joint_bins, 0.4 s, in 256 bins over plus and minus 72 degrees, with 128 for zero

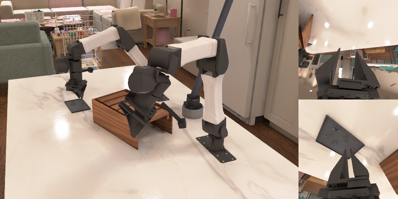R joints 6 37 68 71 89 -49, 477 -285 820, 5 2 -100, -82 57 -3, 12. L joints -24 10 78 73 58 -59, 415 395 957, 46 -38 -80, 65 76 1, 45. Camera 699 1231 1443, -33 -86 -40, -93 36 0

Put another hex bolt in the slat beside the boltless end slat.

125 130 135 121 129 127 40 128 128 128 128 128 128 154
